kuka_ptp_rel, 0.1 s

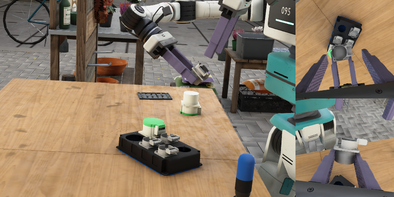R joints 85 23 -86 68 138 -95 84, 410 -20 1034, -62 50 -60, 61 79 2, 43. L joints 129 31 -101 121 109 -69 49, 377 29 1123, 26 -22 -94, 64 77 0, 80. Torso joints 397. Base. Camera 943 1292 1363, -28 -92 -27, -96 27 6

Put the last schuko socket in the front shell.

R: PTP_REL {A1 -0.12, A2 -0.64, A3 0.04, A4 -0.63, A5 0.32, A6 -0.02, A7 0.60}
R: GRIP(32.9)
L: PTP_REL {A1 -0.03, A2 0.10, A3 -0.02, A4 0.03, A5 -0.02, A6 0.01, A7 -0.06}
